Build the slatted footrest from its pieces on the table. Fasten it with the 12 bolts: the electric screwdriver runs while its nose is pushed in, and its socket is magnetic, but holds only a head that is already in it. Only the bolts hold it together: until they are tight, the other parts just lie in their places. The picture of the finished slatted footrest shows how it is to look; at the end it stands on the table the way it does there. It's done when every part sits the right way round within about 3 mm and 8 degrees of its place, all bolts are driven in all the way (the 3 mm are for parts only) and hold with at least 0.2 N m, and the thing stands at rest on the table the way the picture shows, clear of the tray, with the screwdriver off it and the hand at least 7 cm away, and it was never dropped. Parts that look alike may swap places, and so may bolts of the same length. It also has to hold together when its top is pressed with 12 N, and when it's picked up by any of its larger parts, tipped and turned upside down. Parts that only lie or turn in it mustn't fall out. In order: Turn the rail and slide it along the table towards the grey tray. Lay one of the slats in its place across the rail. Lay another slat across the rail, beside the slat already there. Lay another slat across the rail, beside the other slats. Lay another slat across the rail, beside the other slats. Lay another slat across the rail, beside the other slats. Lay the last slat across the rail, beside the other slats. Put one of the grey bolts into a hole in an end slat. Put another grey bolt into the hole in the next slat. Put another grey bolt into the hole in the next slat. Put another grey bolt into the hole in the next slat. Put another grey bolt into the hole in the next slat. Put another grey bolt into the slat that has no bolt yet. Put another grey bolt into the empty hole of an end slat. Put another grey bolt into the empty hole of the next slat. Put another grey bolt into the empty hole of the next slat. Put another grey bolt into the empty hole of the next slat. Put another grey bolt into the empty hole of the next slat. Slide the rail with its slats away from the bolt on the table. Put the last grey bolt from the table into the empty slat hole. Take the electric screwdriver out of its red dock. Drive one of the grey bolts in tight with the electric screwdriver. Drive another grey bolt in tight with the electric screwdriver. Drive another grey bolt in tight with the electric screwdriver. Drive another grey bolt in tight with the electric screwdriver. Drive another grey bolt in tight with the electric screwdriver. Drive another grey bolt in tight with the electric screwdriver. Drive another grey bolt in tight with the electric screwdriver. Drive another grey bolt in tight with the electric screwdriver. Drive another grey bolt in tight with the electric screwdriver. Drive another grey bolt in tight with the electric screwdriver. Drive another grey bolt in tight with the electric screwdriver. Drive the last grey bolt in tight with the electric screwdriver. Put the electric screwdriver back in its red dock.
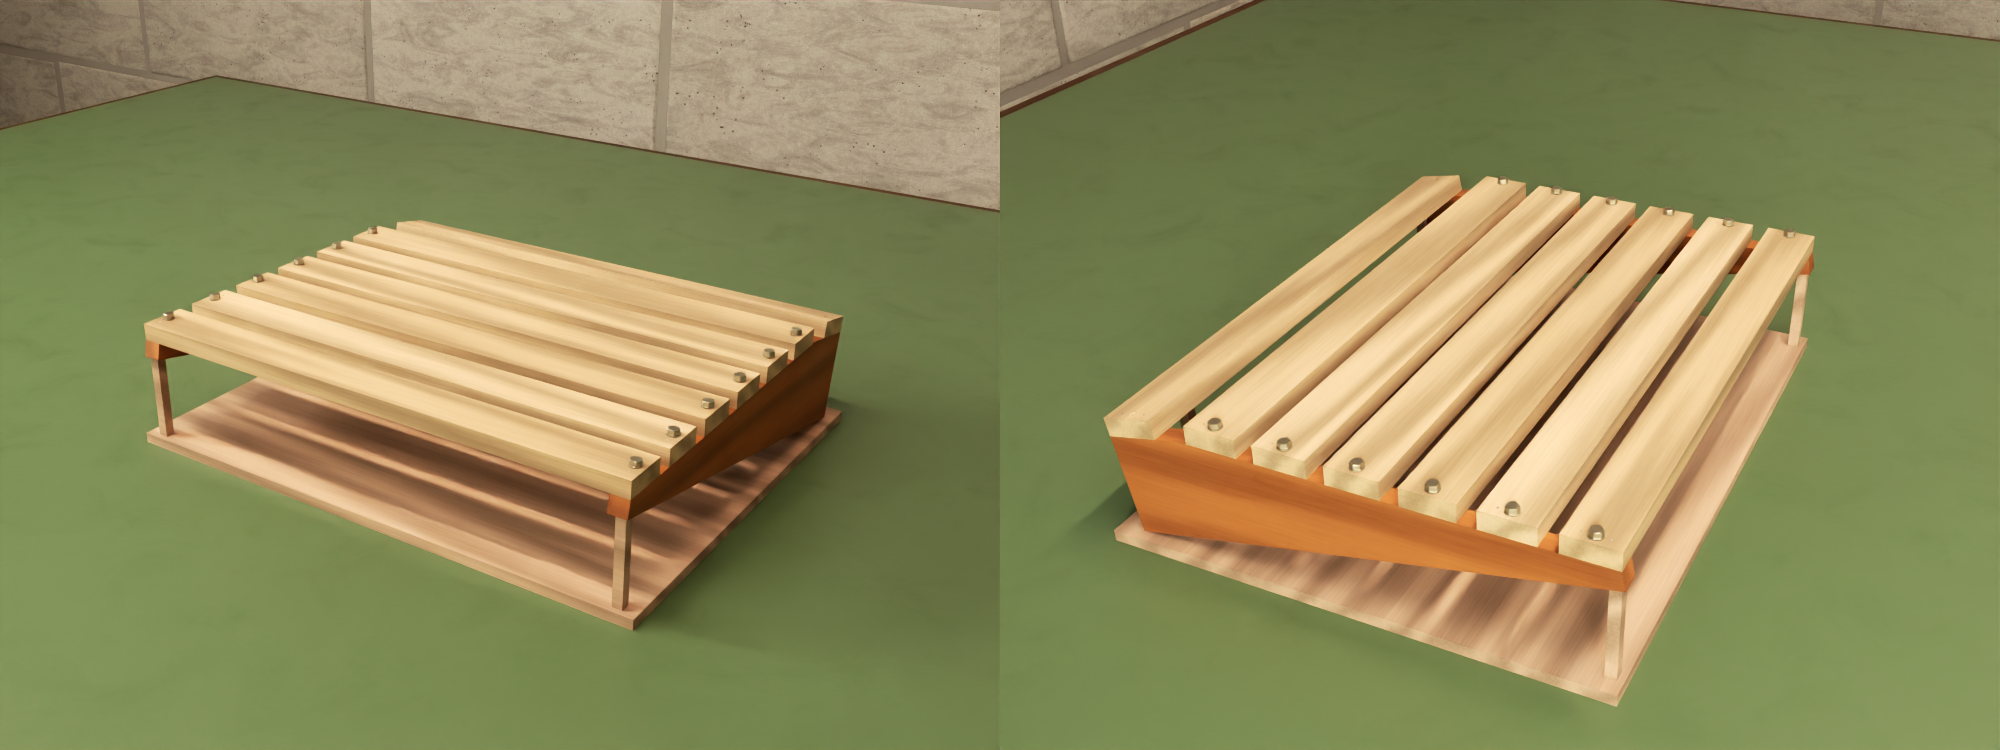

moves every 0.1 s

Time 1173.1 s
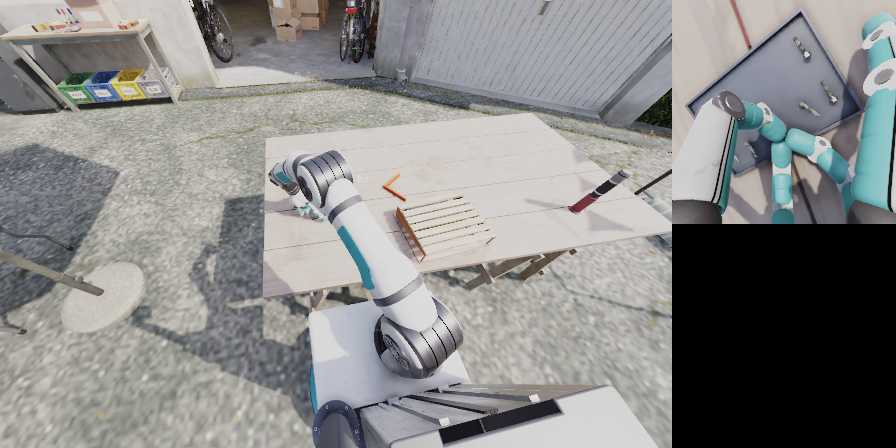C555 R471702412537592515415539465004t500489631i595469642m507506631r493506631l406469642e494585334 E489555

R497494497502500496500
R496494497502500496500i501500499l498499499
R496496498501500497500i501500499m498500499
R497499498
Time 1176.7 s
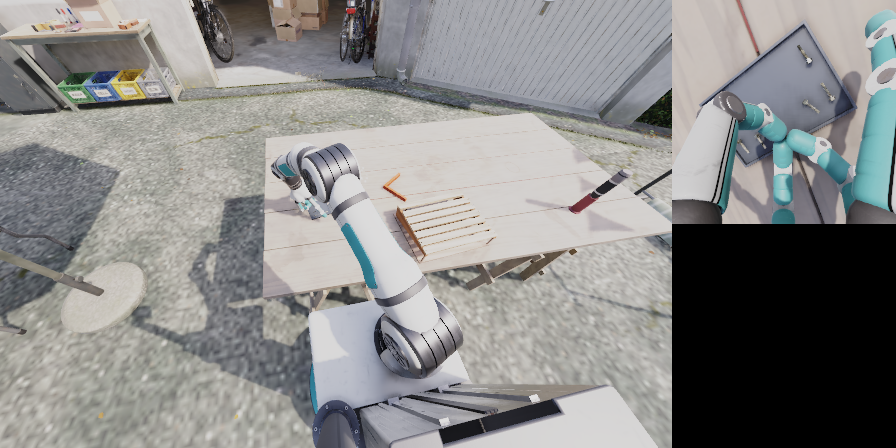C555 R472697413533594512413535464005t500490631i597469641m507508632r493508632l403468641e497580333 E489555

R502509499
R501509499
R501506499500500500500
R501504499
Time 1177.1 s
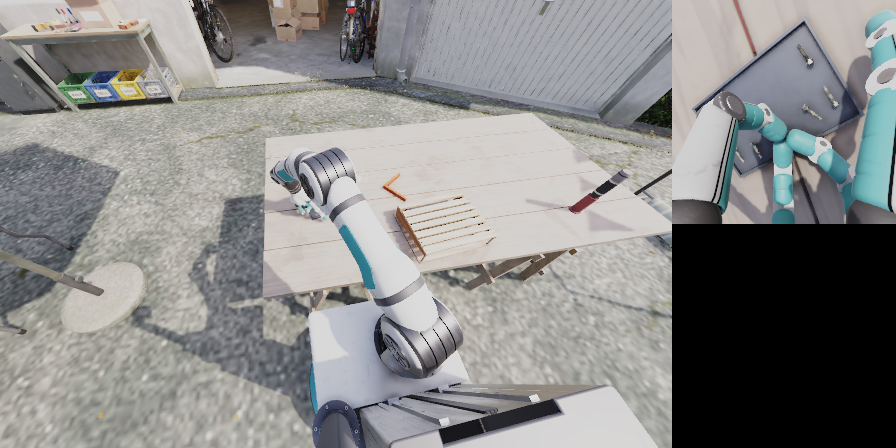C555 R472700413535593514414538465005t500490631i597469641m507508632r493508632l403468641e495583334 E489555

hold
hold
hold
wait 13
R500501499
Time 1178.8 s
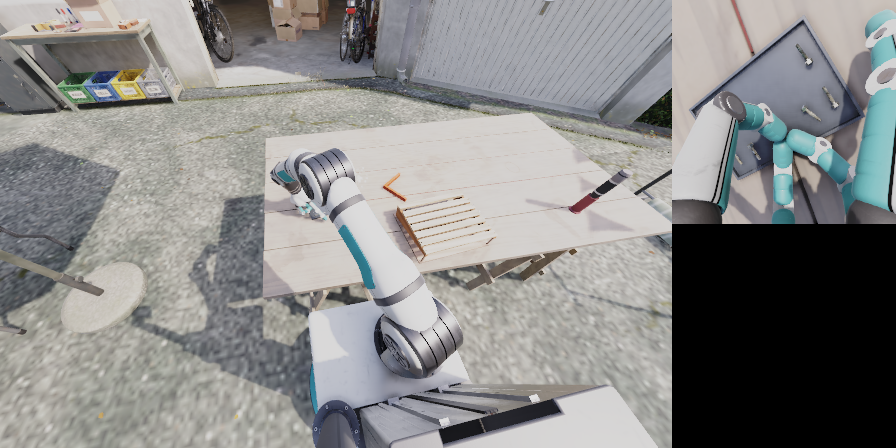C555 R473701413535593514414538465005t500490631i597469641m507508632r493508632l403468641e495583334 E489555

R499503499
R500503499
R500503499
R499503498m498501500
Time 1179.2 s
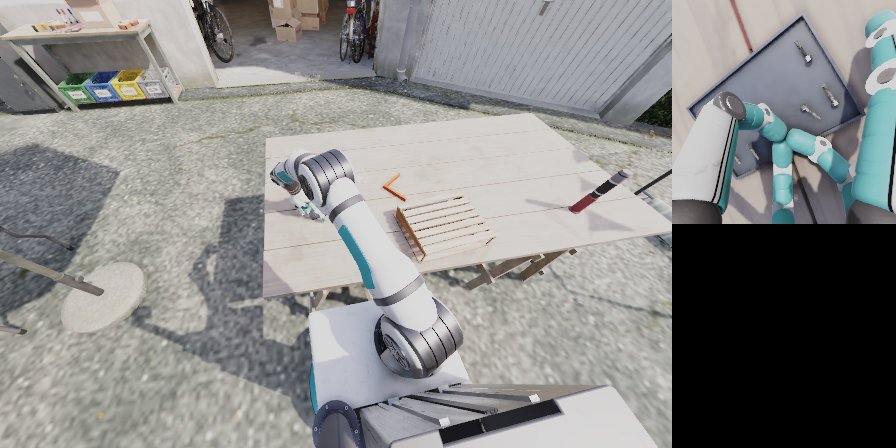C555 R472702413535593514414538465004t500490631i597469641m507506631r493507631l403468641e495584334 E489555

R498502498
R497500498501500498500t500501499m497502501r502502501
R498497498502500496500
R497495497502500495500
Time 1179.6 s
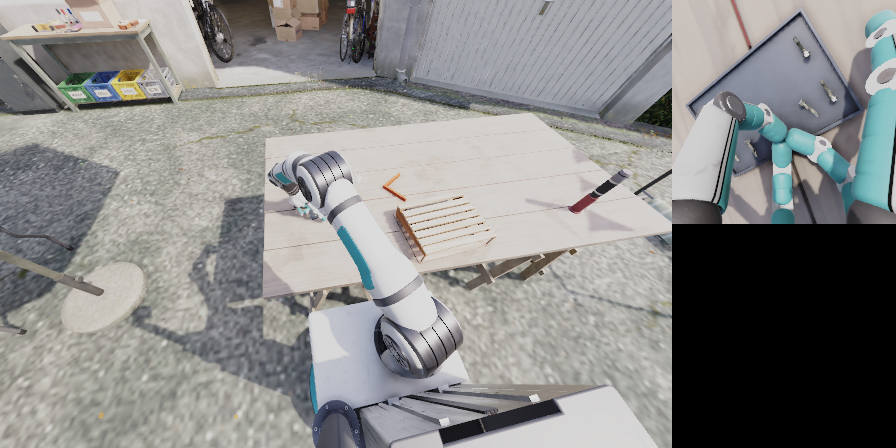C555 R471702412537592515415540465003t500490630i597469641m507506632r493507632l403468641e494585333 E489555

R497494497502500496500m497501500
R497496497501500497500m497500499r503500499
R496497497501500498500t500500501r504499498
R497500498500500501500
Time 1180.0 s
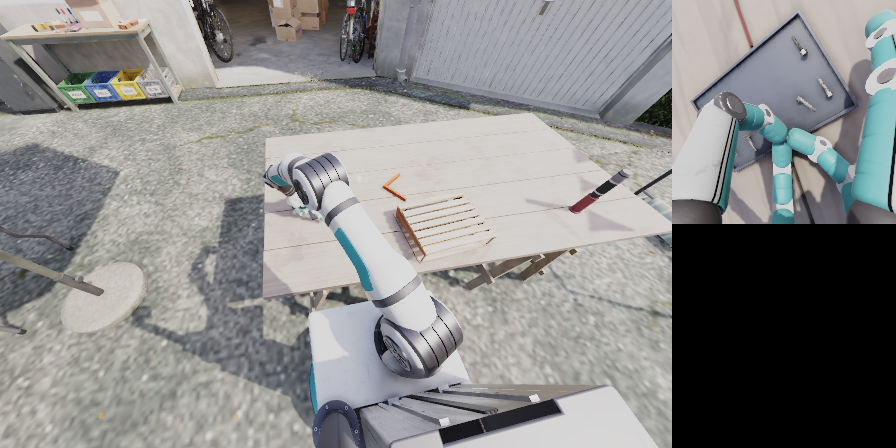C555 R470701412542589517417545466004t500490630i597469641m507507633r492507633l403468641e492586332 E489555

R499502498498500505500
R500503498495500510500m495500498
R499502498494500514500t500501500m496499498r503499498
R499501499494500515500
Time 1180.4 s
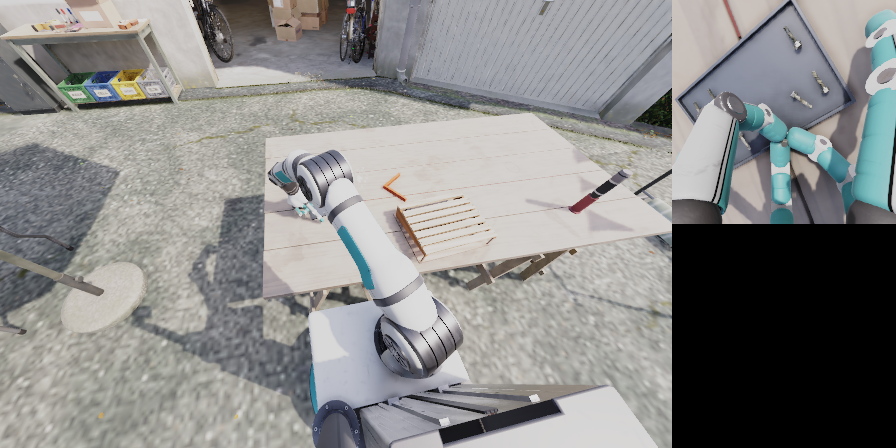C555 R469702411530595512412532464003t500490631i597469641m507506632r493506632l403468641e495583333 E489555

R499501499495500513500r503500499
R500501499496500511500
R501499499497500508500
R502497499498500504500
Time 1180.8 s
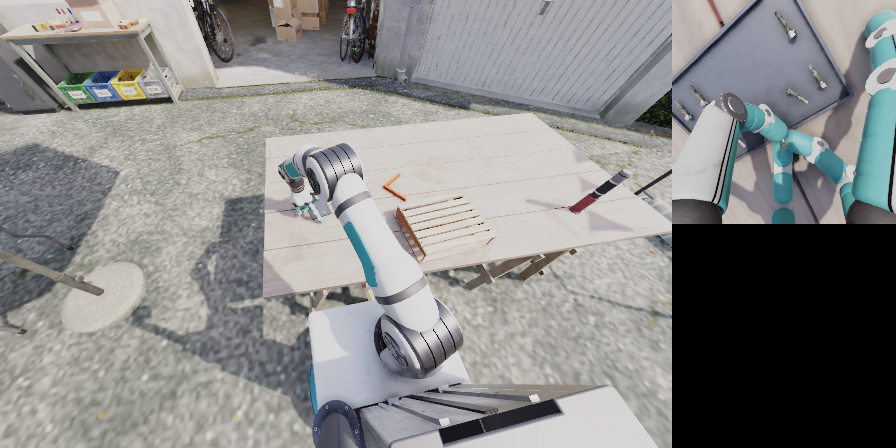C555 R468703411515599506409516463001t500491631i597469641m505506631r495506631l403468641e499581335 E489555

R502494500499500502500
R502490500t500501499
R502486499500500501500
R502482499497500507500
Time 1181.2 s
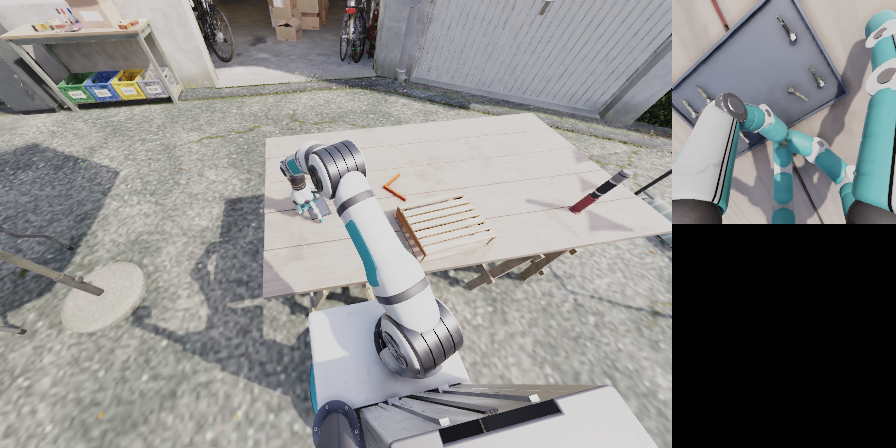C555 R468700410513599505408514462001t500491631i597469641m505506632r495506631l403468641e501578334 E489555

R503482500494500512500
R503488501496500510500t500501500
R501495500
hold
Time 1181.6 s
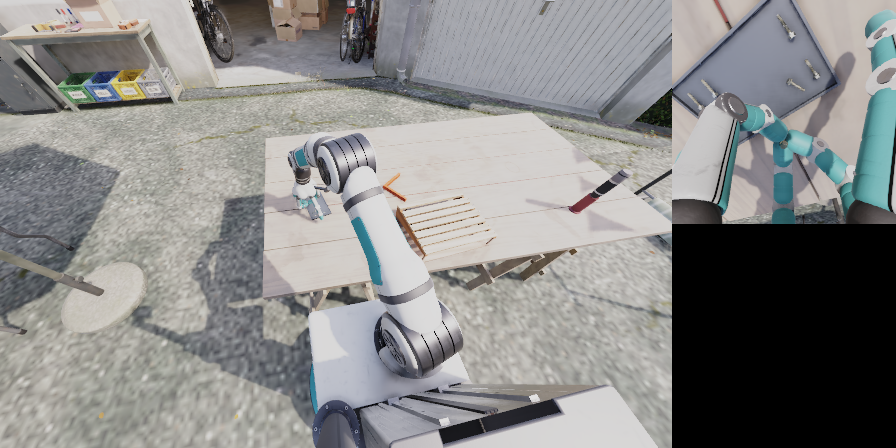C555 R468695411501600500407501462001t500491631i597469641m505506632r495506631l403468641e505575334 E489555

hold
hold
hold
Rt500501499
hold
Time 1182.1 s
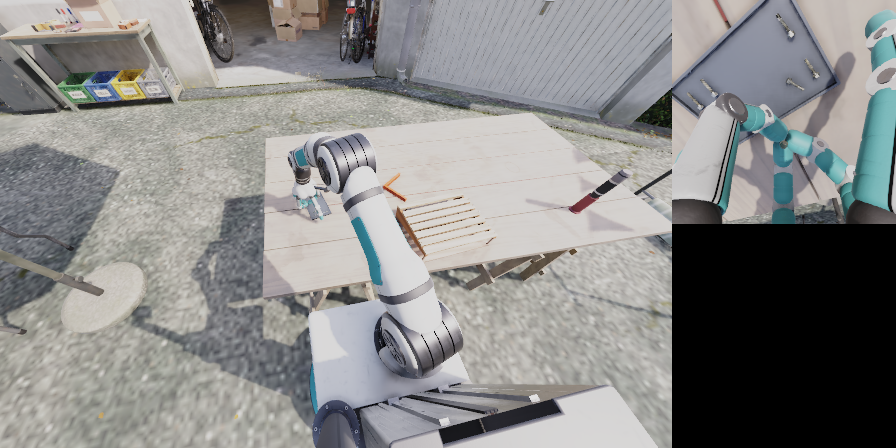C555 R468695411501600500407501462001t500491631i597469641m505506632r495506631l403468641e505575334 E489555

hold
Rr501499499
hold
Rm499499500
hold
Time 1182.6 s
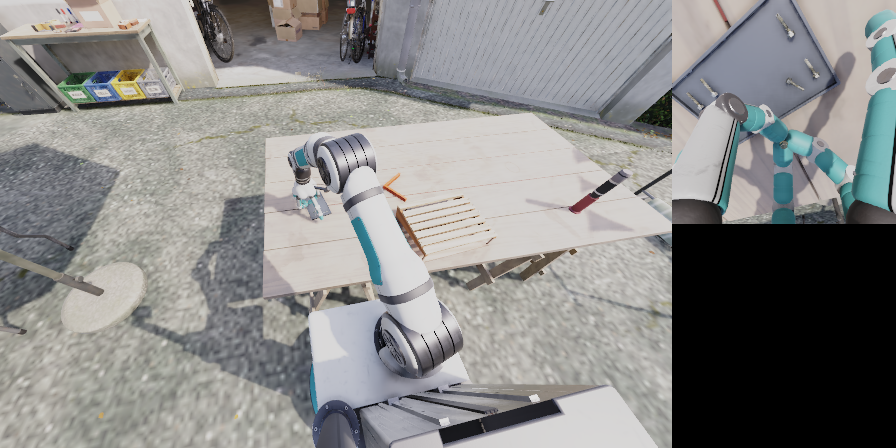C555 R468695411501600500407501462001t500491631i597469641m505506632r495506631l403468641e505575334 E489555

hold
hold
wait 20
R502498499
R505495499
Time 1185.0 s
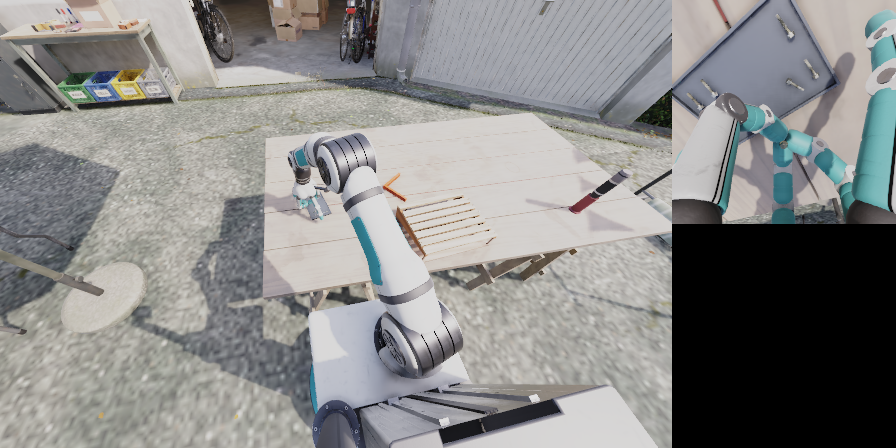C555 R468695410501600500407501462001t500491631i597469641m505506632r494506632l403468641e505575334 E489555

R510490498
R517482496m500498499
R525474495500501500500
R533468494
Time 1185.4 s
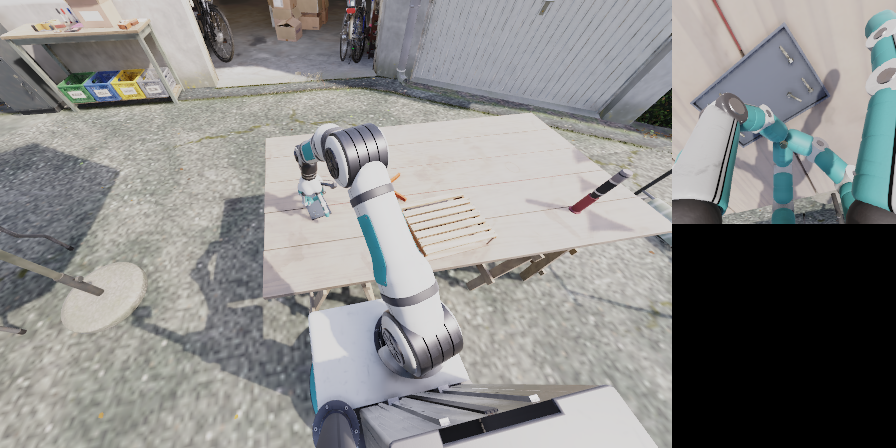C555 R476687409500600500407501463000t500491631i597469641m505506632r494506631l403468641e509568332 E489555

R539466493499501500500m499499499
R544468492
R547472492500501500500
R548478492
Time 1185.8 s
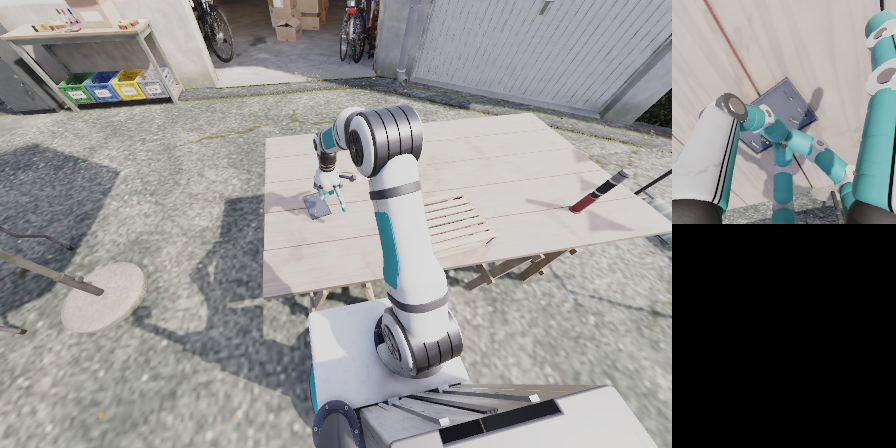C555 R495674406500600500407500464000t500491631i597469641m505506632r494506631l403468641e519556325 E489555

R549484491500501500500
R551490490
R553495490499501499500
R554499490499501499500
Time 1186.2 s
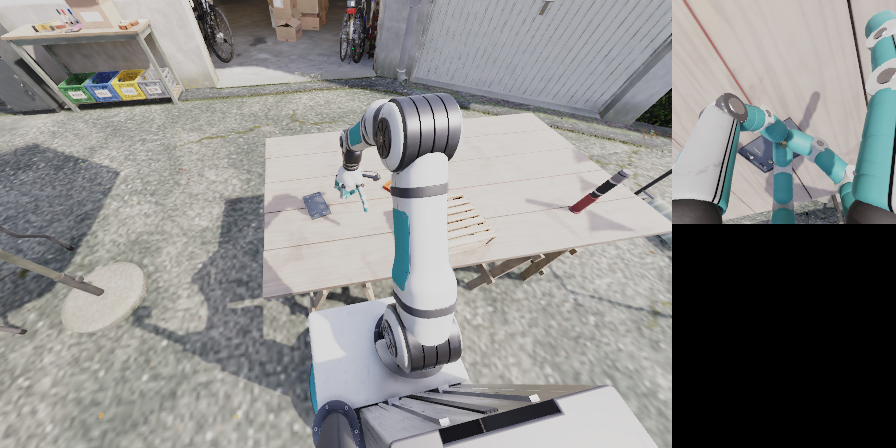C555 R516671402500600499406500465000t500491631i597469641m505506632r494506631l403468641e529549320 E489555

R554501491500502499500
R554500491
R554499490500501500500
R553499491500501500500
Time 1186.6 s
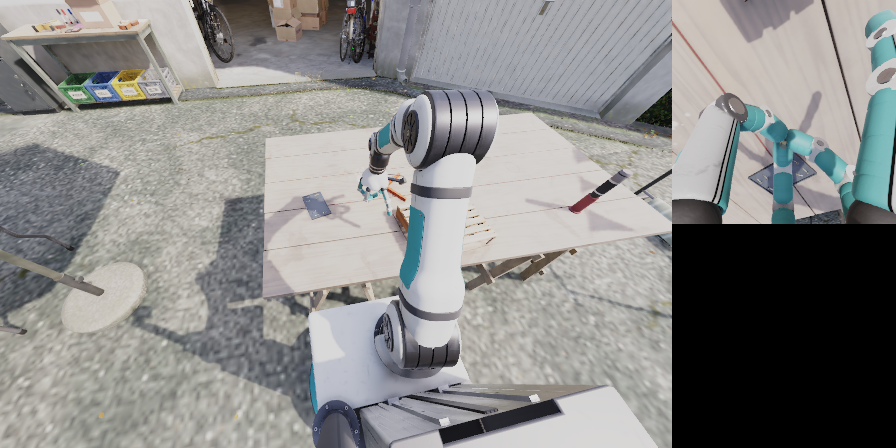C555 R538671398500600500406500467000t500491631i597469641m505506632r494506631l403468641e538546317 E489555

R553499490
R554498490500501499500
R555498489
R555500489500501500500
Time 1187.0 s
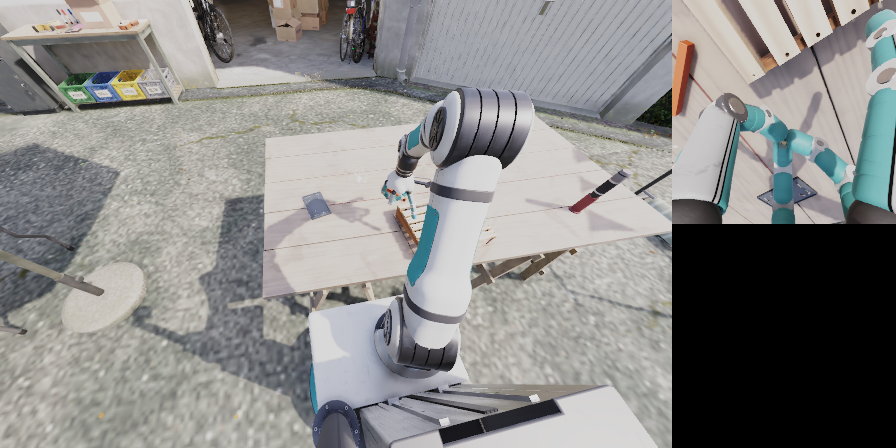C555 R561671393500600500405500468000t500491631i597469641m505506632r494506631l403468641e546545315 E489555

R555501489500502500500
R555501490m498500499
R555499491500501499500
R554498492500501499500
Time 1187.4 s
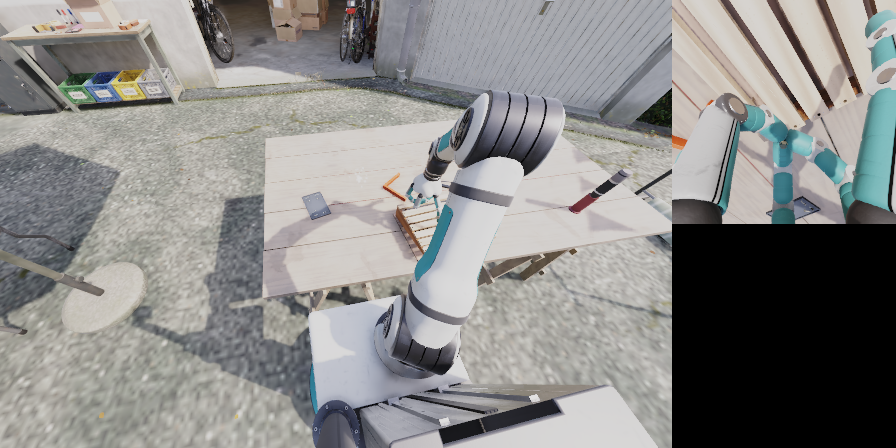C555 R584671389499600500405499470000t500491631i597469641m505506632r494506632l403468641e555546314 E489555

R553498491500501499500
R553499490500501499500m499499499
R554499490500502499500
R553498489
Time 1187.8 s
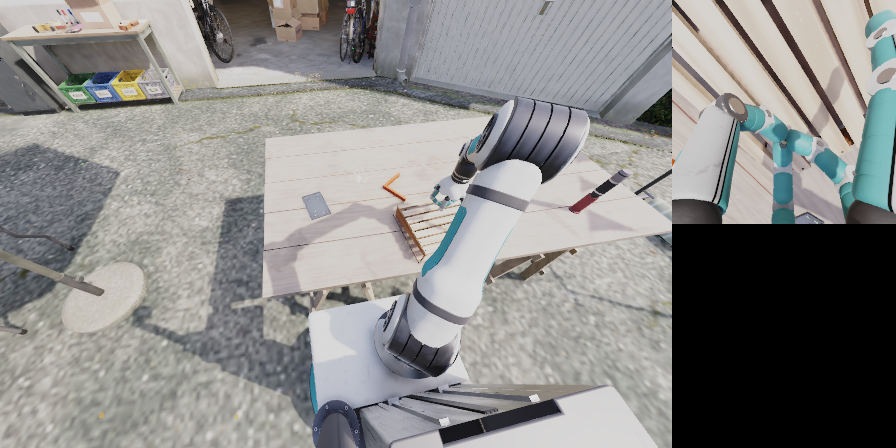C555 R604671386500600500404500472000t500491631i597469641m505506632r494506631l403468641e565549313 E489555

R553499489500501500500
R553499490500501500500
R553501490
R552504489500501499500
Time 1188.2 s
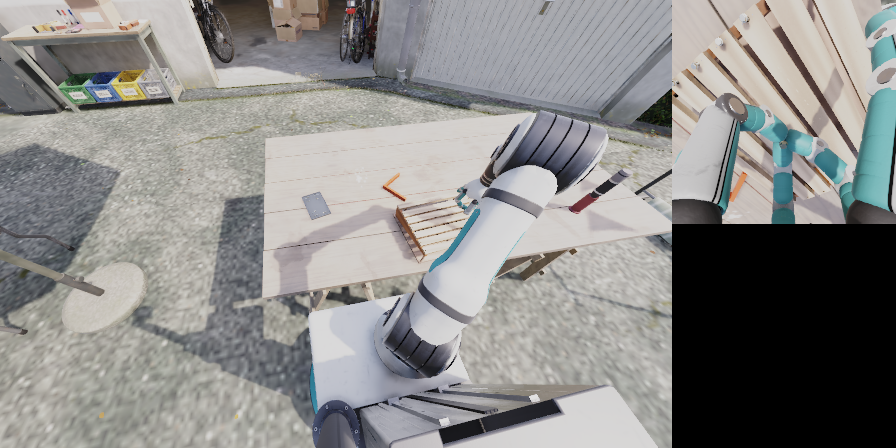C555 R630671381499600499404499473000t500491631i597469641m505506632r494506631l403468641e575554313 E489555

R551507489
R545509491500501499500
R537510493
R527509494500501499500
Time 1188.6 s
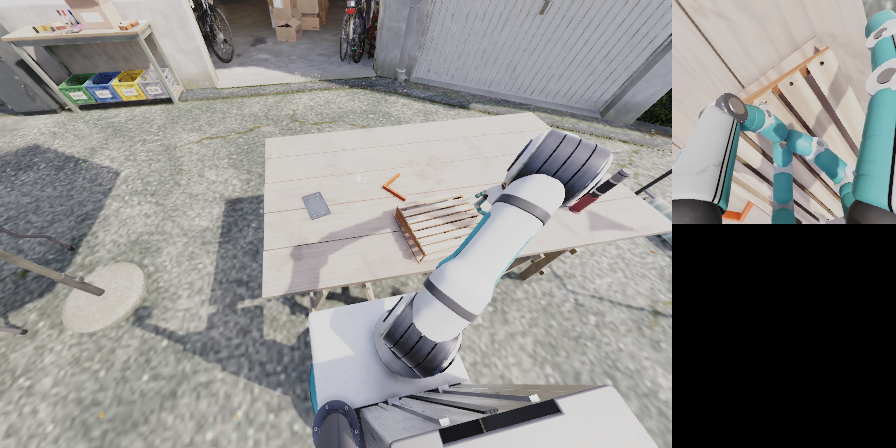C555 R648676378499600499403499475000t500491631i597469641m505506632r494506631l403468641e585562314 E489555

R518506495
R508502497
R502500498
hold
hold
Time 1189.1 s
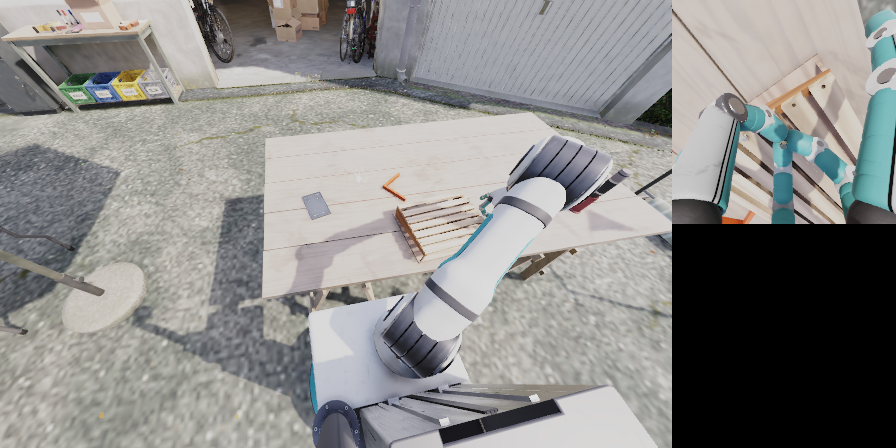C555 R651677377500600499403500475000t500491631i597469641m505506632r494506631l403468641e588564315 E489555

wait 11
R499500499r500499499
R500504496
R501509493
R502513490501501500500r501499500
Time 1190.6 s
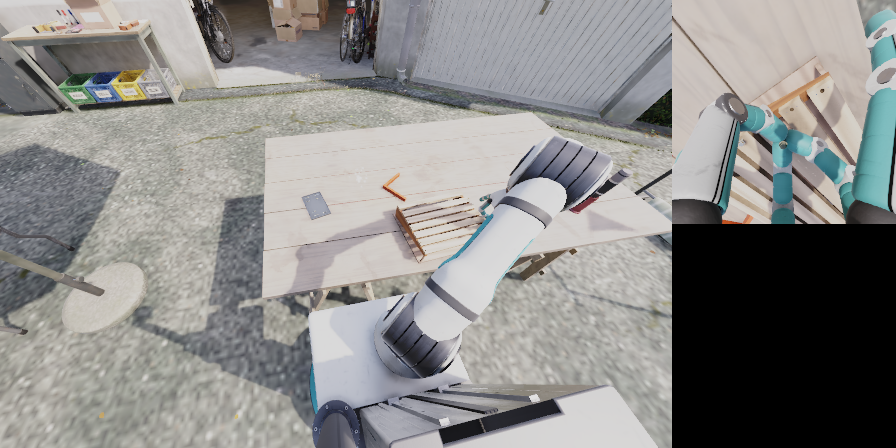C555 R652680375500600499403500475000t500491631i597469641m505506632r494506631l403468641e589565315 E489555

R501515490
R500511494r502500499
R500506498
R499502499
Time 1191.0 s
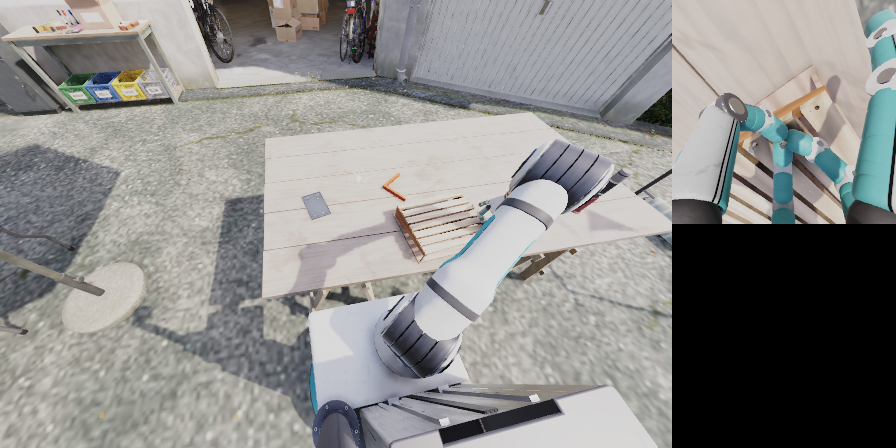C555 R652684373500600500403500476000t500491631i597469641m505506632r494506632l403468641e590566315 E489555

Rr502499499
hold
hold
hold
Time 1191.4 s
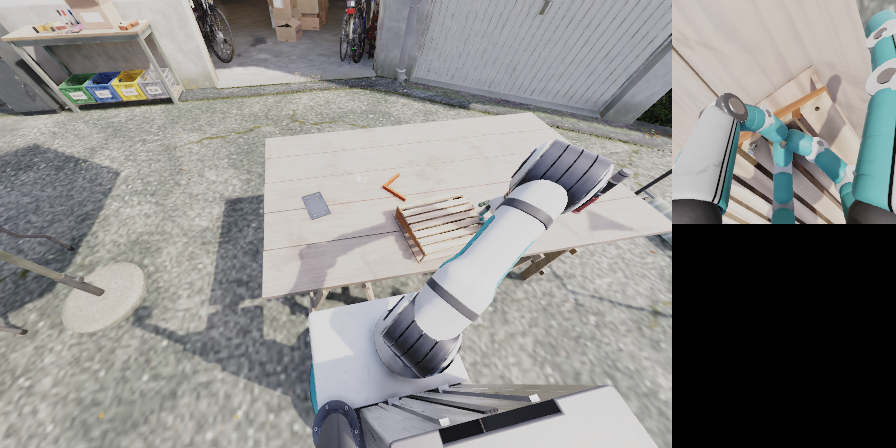C555 R652685373500600500403500476000t500491631i597469641m505506632r495506631l403468641e590566315 E489555

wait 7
R499501499
R499504499
R499504498
hold
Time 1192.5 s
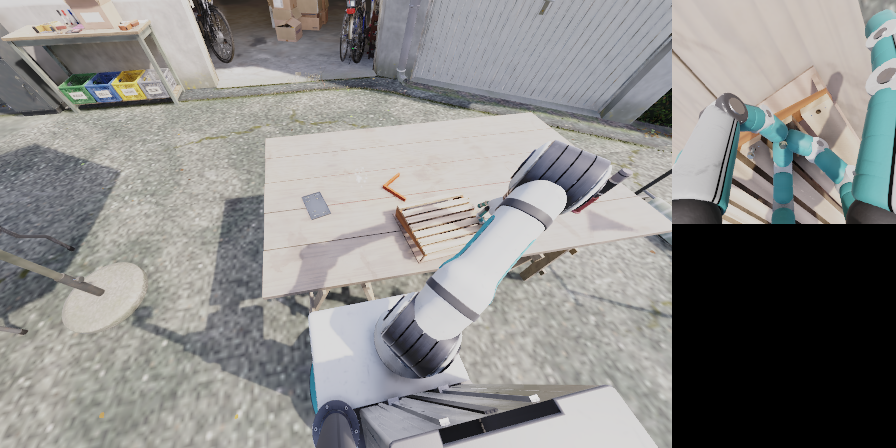C555 R652686373500600500403500476000t500491631i597469641m505505631r495505631l403468641e591567315 E489555

hold
R500499499
hold
hold
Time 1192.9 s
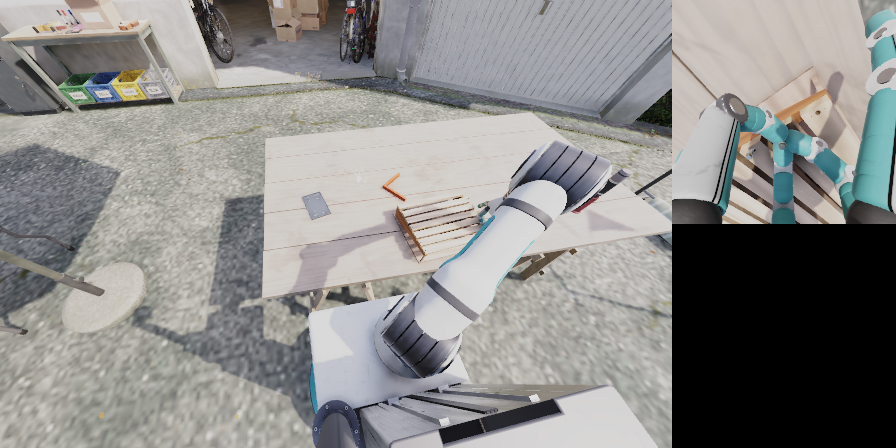C555 R652686373500600500403500476000t500492630i597469641m504505631r495505631l403468641e591567315 E489555

hold
hold
hold
hold
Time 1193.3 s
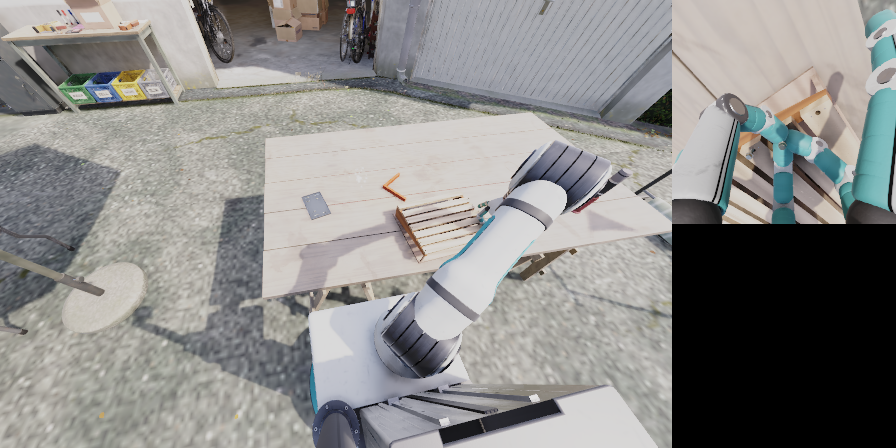C555 R652686373500600500403500476000t500492630i597469641m504505631r495505631l403468641e591567315 E489555

R499500499
hold
R499501499
hold
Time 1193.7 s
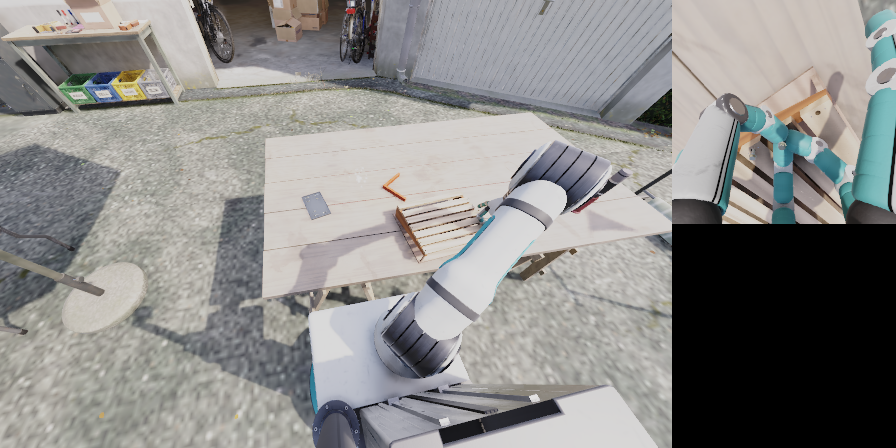C555 R652687373500600500403500476000t500492630i597469641m504505631r496505631l403468641e591567315 E489555

hold
hold
hold
hold
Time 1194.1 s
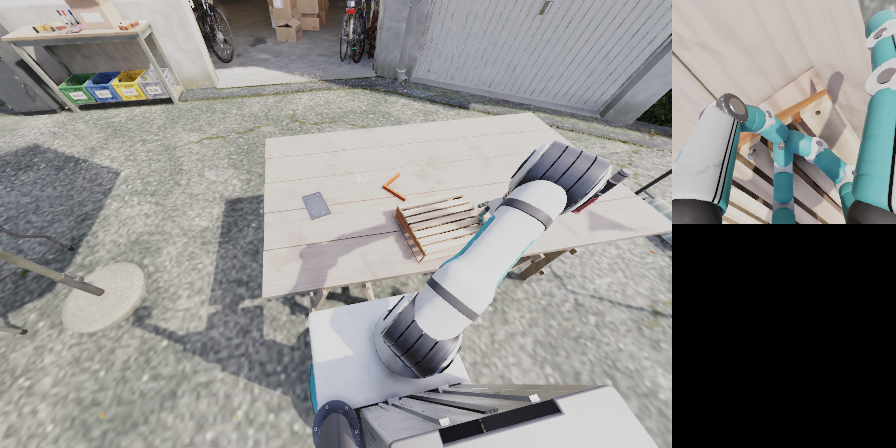C555 R652687373500600500403500476000t500492630i597469641m504505631r496505631l403468641e591567315 E489555

hold
hold
hold
hold
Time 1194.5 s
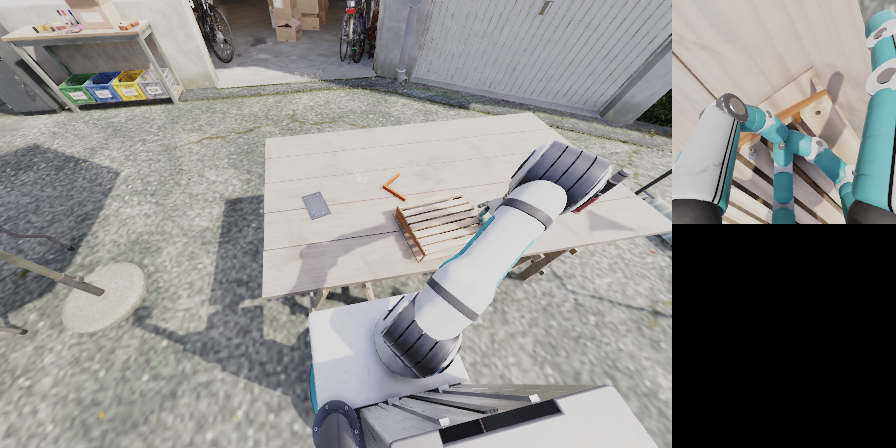C555 R652687373500600500403500476000t500492630i597469641m504505631r496505631l403468641e591567315 E489555

Ri501499500l499500500
Rt500498501i505498497m501502501r499503501l495499497
Rt500494502i512496492m504506502r496506502l489497492
Rt500492502i512496491m505508502r495508502l488496491
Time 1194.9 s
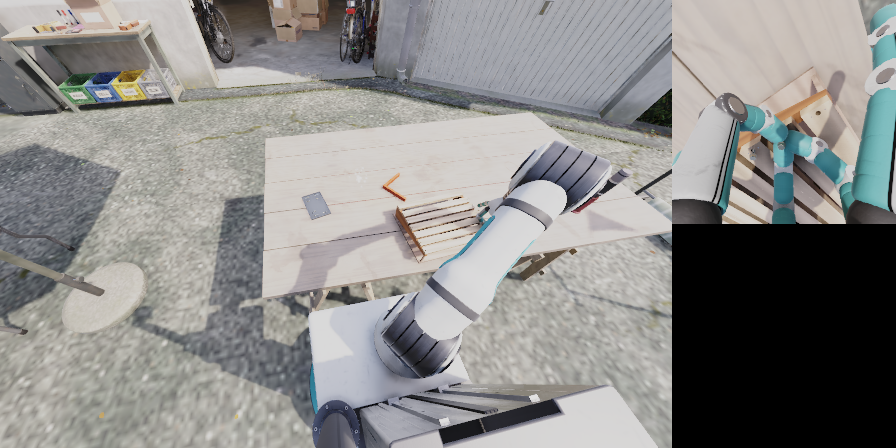C555 R652687373500600500403500476000t500491630i602467638m505506630r495506630l399467638e591567315 E489555

Rt500492502i511496491m505508502r495508502l489496491
Rt500494502i505498495m504506502l493498494
Rt500498501m504506503r496505503
hold
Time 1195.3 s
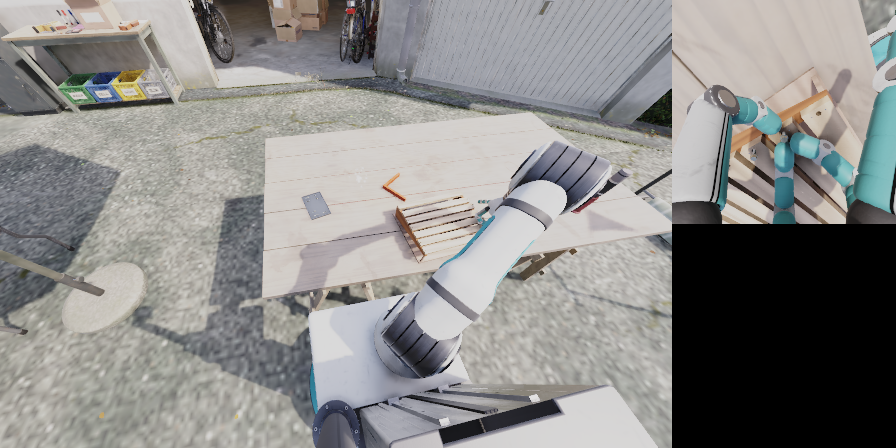C555 R652687373500600500403500476015t500483633i611463630m508511630r492512630l388464630e591567315 E489555

R499500498t500501500m503505504r496504504
R499497498m503504504
R499493499m503504504r497504504
R499486499
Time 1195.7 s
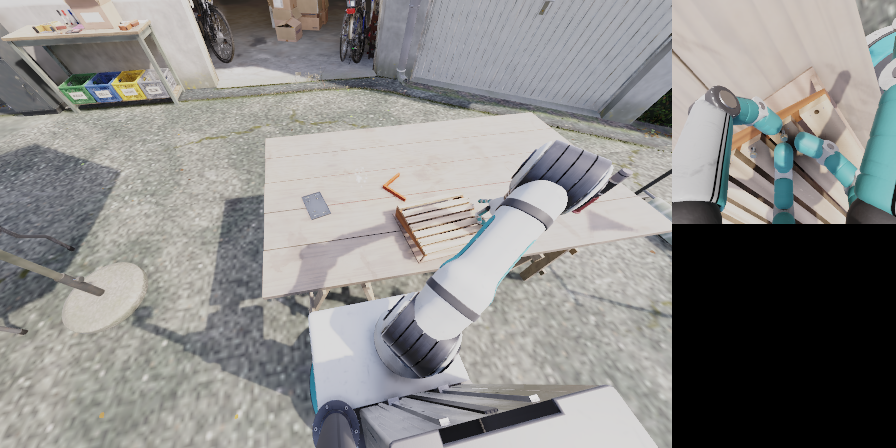C555 R652685373500600500403500476020t500483633i612463629m511515634r489515634l387464629e590566315 E489555

R499479502t500502500m499498500r501499500
R499472511t500502499i500500501m498497497r502497497l501500501
R499471520t500503498i495502504m497495496r503496496l504501504
R499481515i494502505r503496497l506502505
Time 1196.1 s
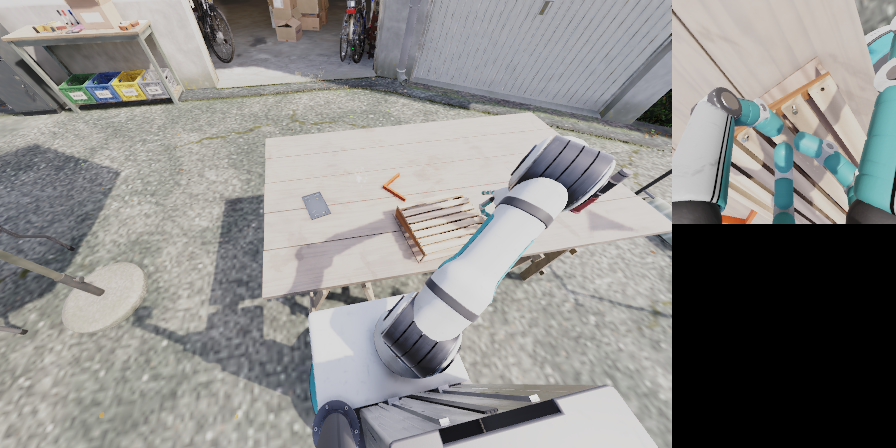C555 R652675378500600500403500476016t500485632i612463630m510513632r490513632l388464630e588564315 E489555

Ri494502505l506502505
Ri498501501m499499500r501499500l506502505
Ri501500499l506502505
Rl506502505
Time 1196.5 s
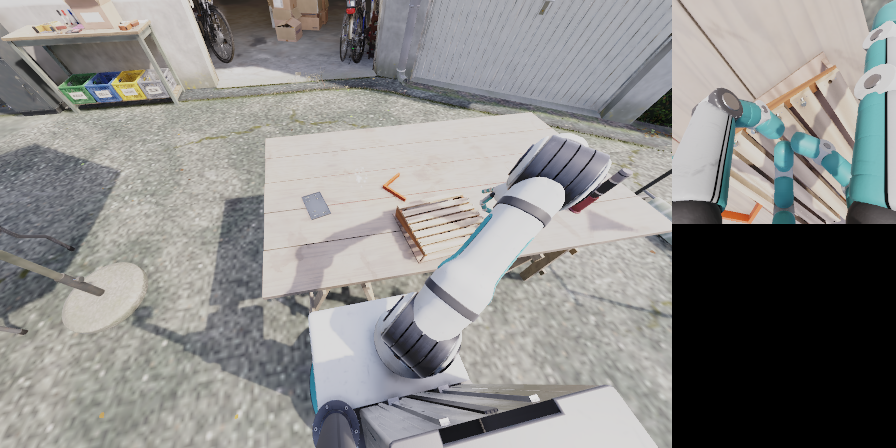C555 R652674379500600500403500476012t500487631i601467639m508511631r492511631l395466636e588565315 E489555

Rt500498502i511497491m501501502r500501502l492497493
Rm501501501l491497493
hold
Ri504498496l496499496
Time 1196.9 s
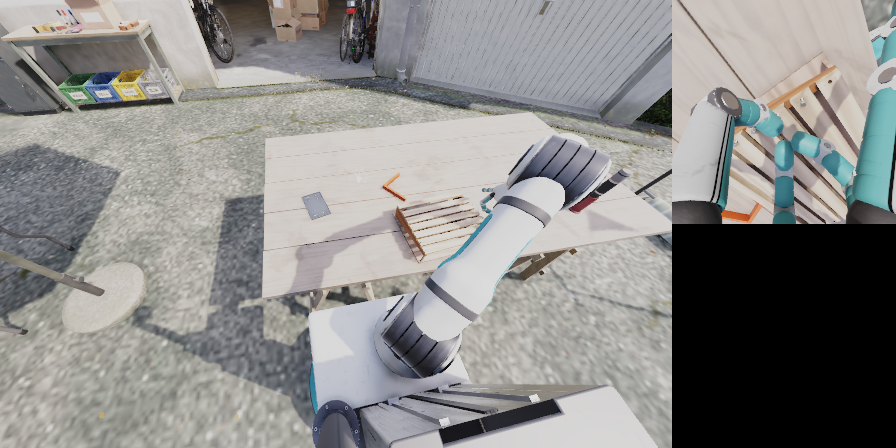C555 R652674379500600500403500476014t500485632i611464631m509512632r492512633l389464631e588565315 E489555

Ri502499498
Rl497499497
hold
hold
hold
Rl497499497
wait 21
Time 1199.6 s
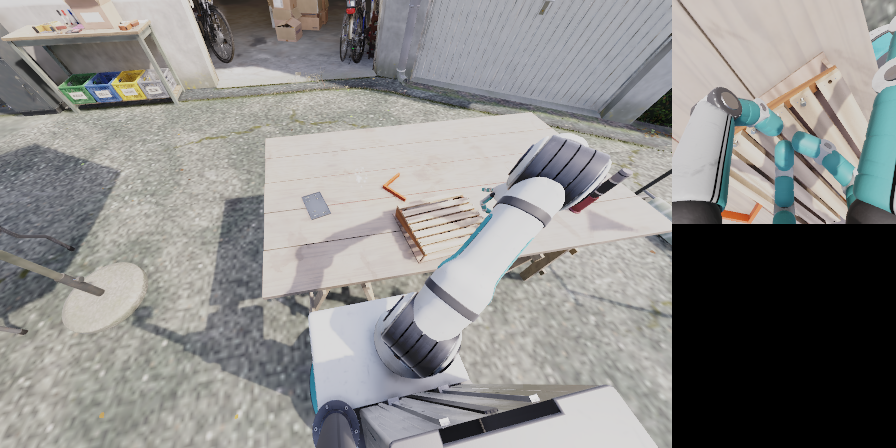C555 R652674379500600500403500476014t500485633i613463629m509512632r492512633l388464630e588565315 E489555

R495498500
R489496501
R480494502500499500500
R471494503
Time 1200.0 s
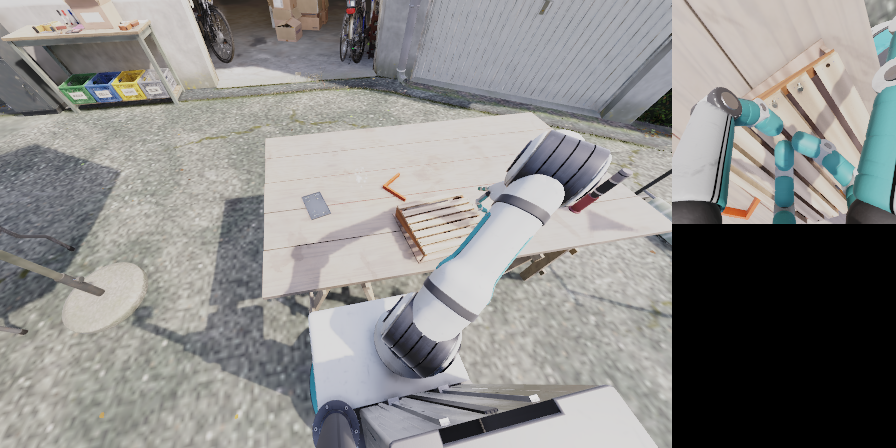C555 R646673380500600500403500475014t500485633i613463629m509512632r492512633l388464630e586562315 E489555

R462493506500499500500
R454494508500499500500
R450496508500499500500
R449497508500499500500
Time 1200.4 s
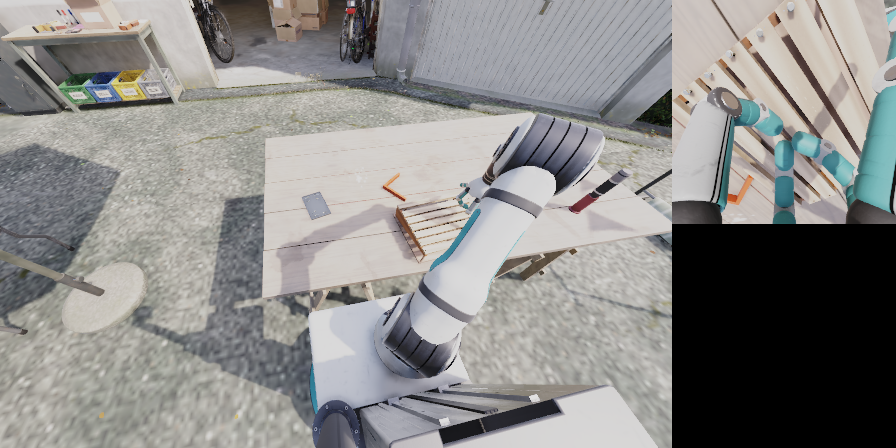C555 R627671384500600499404500474014t500485633i613463629m509512632r492512633l388464630e576555314 E489555

R449498508
R448498508500499501500
R447499508500498501500
R447499508
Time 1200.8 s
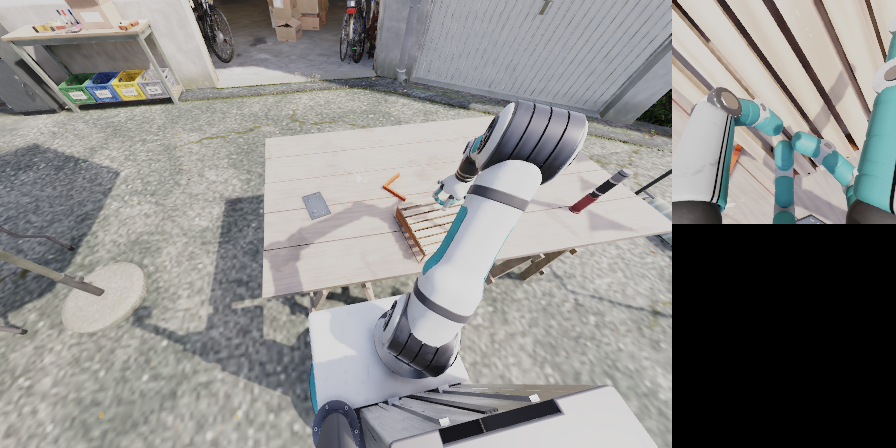C555 R605671388500600499404500472014t500485633i613463629m509512632r492512633l388464630e566550315 E489555

R447499508500499500500
R447500507500499500500
R447499507
R448499507500499501500
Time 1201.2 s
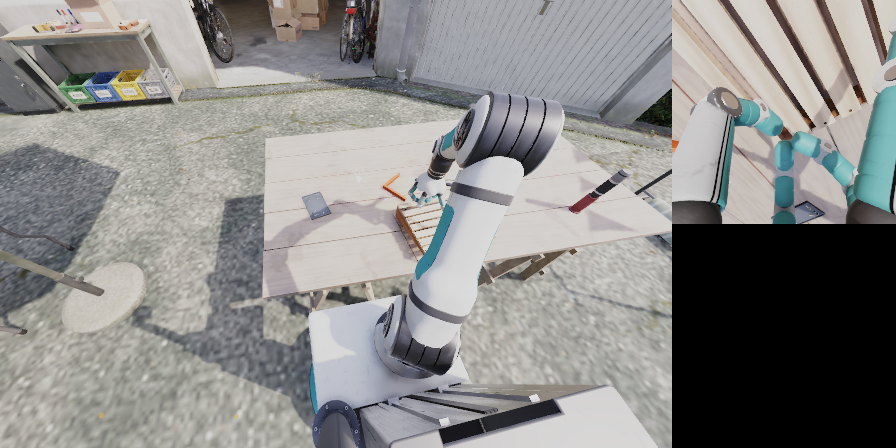C555 R583671392501600499404501471014t500485633i613463629m509512632r492512633l388464630e557547315 E489555

R448499508500498501500
R448499509
R449499510
R450499509500499501500
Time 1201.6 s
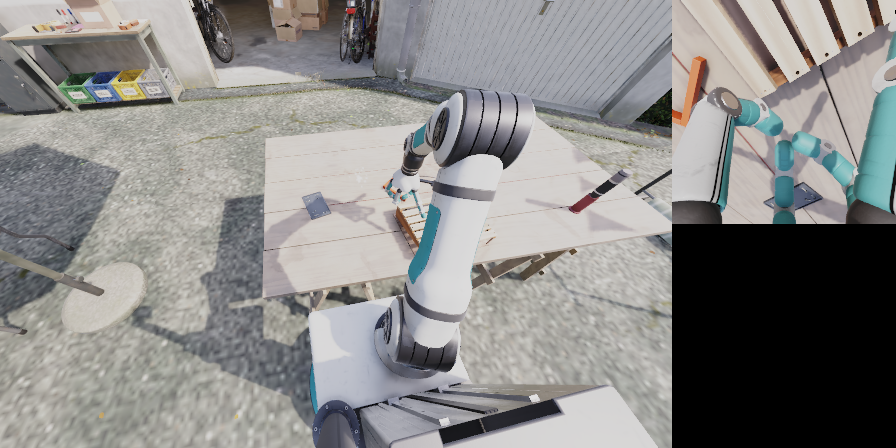C555 R561671396501600499405500469014t500485633i613463629m509512632r492512633l388464630e548546316 E489555

R449499509501498501500
R449498509
R449498509500499500500
R450498508
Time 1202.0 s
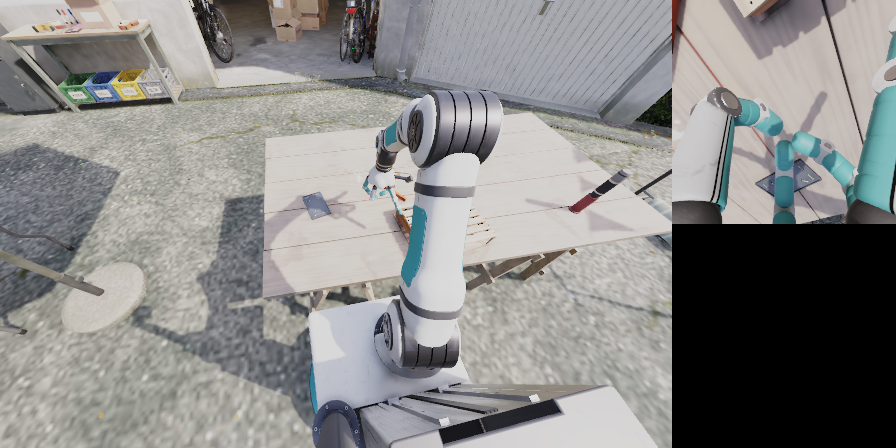C555 R539671401501600499405501467014t500485633i613463629m509512632r492512633l388464630e540547318 E489555

R450498508500499501500
R449498508500498501500
R448499508
R449501507
